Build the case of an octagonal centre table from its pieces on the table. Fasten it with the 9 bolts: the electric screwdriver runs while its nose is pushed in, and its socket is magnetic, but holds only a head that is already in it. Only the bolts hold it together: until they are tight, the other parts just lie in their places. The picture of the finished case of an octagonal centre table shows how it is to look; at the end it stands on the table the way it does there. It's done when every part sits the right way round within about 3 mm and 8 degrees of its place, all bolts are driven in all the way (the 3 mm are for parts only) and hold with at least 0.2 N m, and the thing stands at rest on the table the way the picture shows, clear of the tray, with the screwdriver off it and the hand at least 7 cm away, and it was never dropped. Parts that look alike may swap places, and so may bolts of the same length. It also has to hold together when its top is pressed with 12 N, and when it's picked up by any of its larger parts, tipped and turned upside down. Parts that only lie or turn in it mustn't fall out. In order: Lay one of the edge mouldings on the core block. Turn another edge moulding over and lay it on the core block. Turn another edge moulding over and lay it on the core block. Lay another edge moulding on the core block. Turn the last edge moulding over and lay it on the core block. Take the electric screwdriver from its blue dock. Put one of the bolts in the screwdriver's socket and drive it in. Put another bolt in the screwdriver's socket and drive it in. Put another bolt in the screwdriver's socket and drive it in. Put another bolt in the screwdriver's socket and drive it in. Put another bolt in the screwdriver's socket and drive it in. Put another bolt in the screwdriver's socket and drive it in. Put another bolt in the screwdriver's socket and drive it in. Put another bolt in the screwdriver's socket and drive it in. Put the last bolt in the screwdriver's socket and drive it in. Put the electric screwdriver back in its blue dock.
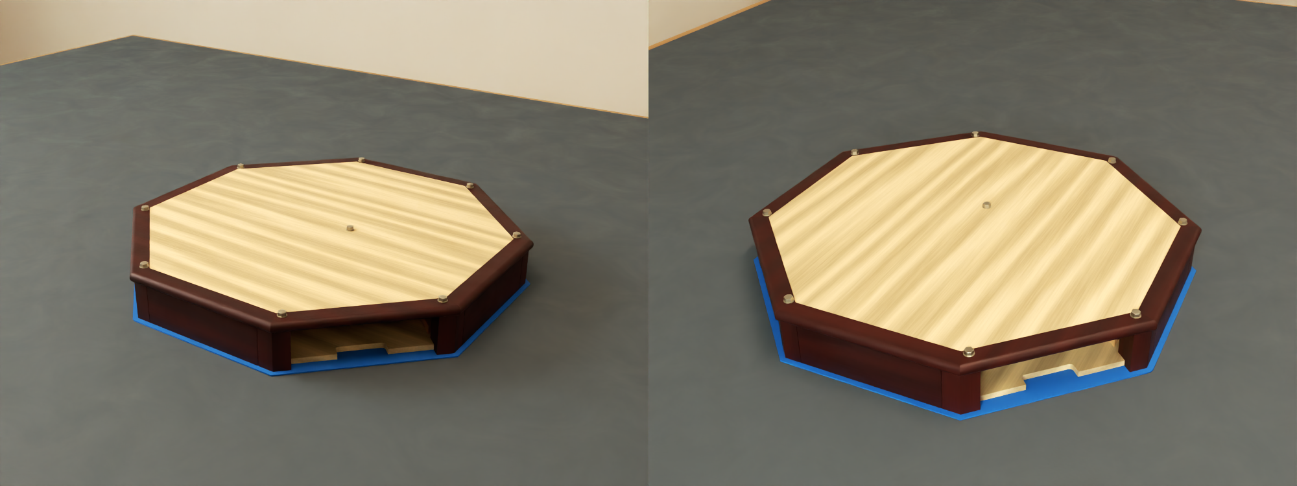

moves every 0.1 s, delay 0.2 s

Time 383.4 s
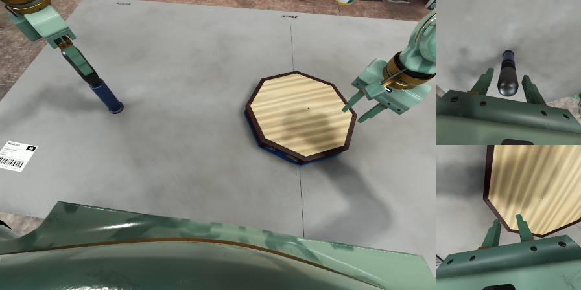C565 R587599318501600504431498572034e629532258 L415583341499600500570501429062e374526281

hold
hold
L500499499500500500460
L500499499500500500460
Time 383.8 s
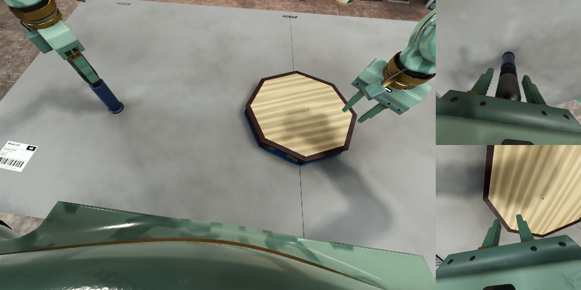C565 R587599318501600504431498572034e629532258 L415587341499600500570501429062e374527282

L500500499500500500461
hold
hold
hold
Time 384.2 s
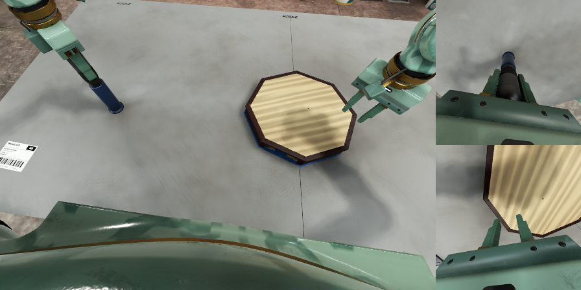C565 R587599318501600504431498572034e629532258 L415587341499600500570501429036e374527282

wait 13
L499496499
L499492499
L499483499
L500474500
L500465500
L500459500
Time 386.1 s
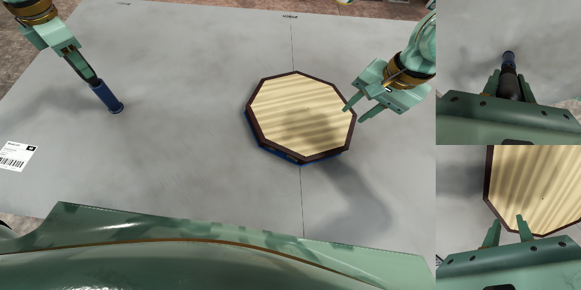C565 R587599318501600504431498572034e629532258 L415584341499600500570501429036e374526281

L501458500
L501458500
L500459500
L500460500e506480500
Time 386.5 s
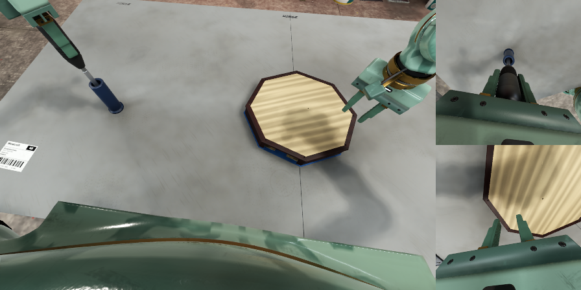C565 R587599318501600504431498572034e629532258 L415566341499600500570501429036e375519281

L501467499
L501475499
L500485500
hold
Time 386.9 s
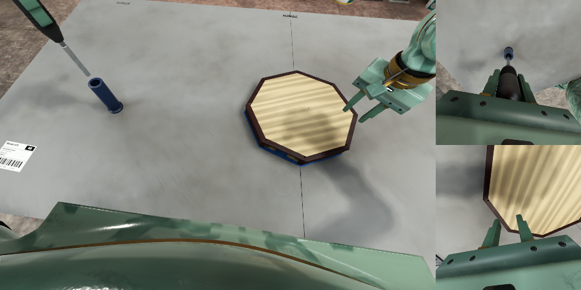C565 R587598318501600504431498572034e629532258 L415551341499600500570501429036e377511281

hold
hold
hold
hold
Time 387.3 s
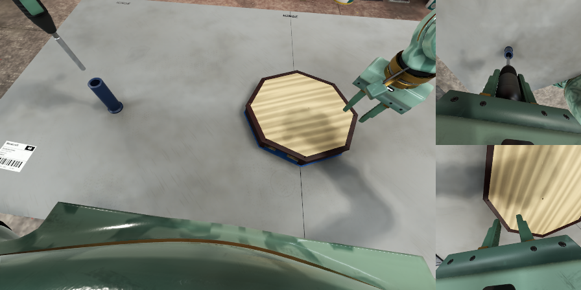C565 R587598318501600504431498572034e629532258 L415548341499600500570501429036e378511281

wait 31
B500494496
B501481489
B502466481
B502455474
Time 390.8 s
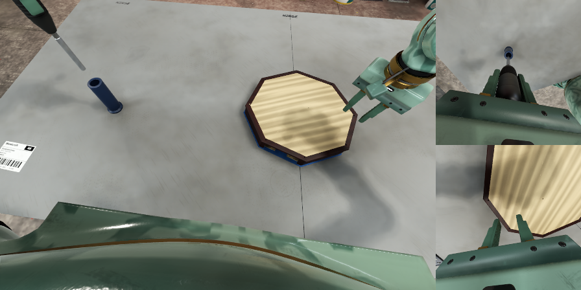C565 R587598318502600504431498572034e632532257 L415549341500600500570500429036e381511282

B502450471
L500498498 B502451472
R499499499 B501458476
B501470483
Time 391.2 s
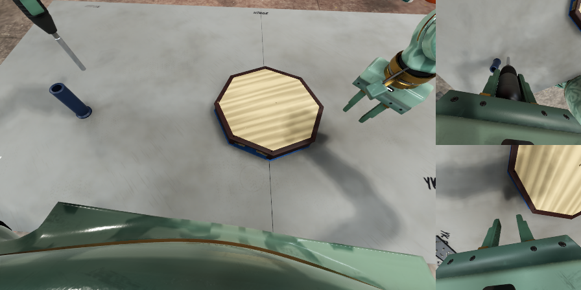C565 R586598318501600504431498572034e632532256 L415548341499600500570501429036e381511282

L498499499 B501484491
B502488493
B504479487
B506464479
